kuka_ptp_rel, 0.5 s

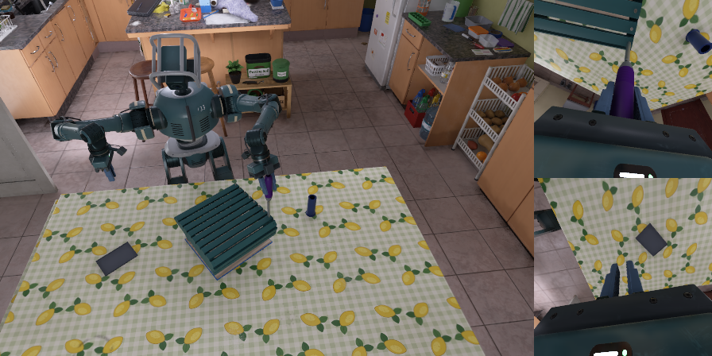R joints 134 67 -107 103 -68 109 -43, 389 -352 351, 0 0 -100, 99 -17 0, 14. L joints 115 23 -105 56 -85 84 -131, 652 212 343, 36 11 -92, -30 95 -1, 31. Torso joints 344. Base. Camera 1519 -70 1283, -69 22 -70, 32 95 -2

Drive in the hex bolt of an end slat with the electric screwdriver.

R: PTP_REL {A1 -0.05, A2 -0.08, A3 -0.02, A4 -0.13, A5 -0.01, A6 -0.01, A7 -0.07}
L: PTP_REL {A1 -0.50, A2 0.06, A3 -0.12, A4 0.18, A5 -0.21, A6 -0.51, A7 0.19}
L: GRIP(0.8)
